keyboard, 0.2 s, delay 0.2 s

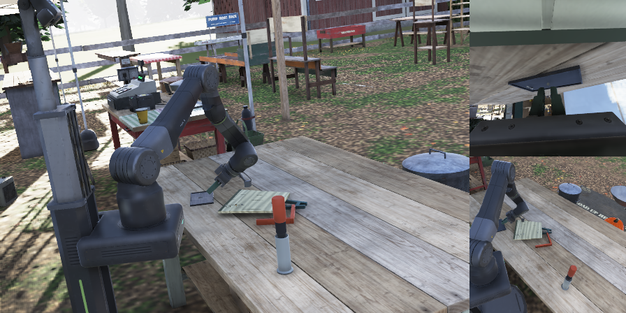R -181 701 2022, -73 64 22, -28 1 -96, 10. Base. Camera 740, -3 27 96, 99 11 0

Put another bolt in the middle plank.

> a14 f5 w4
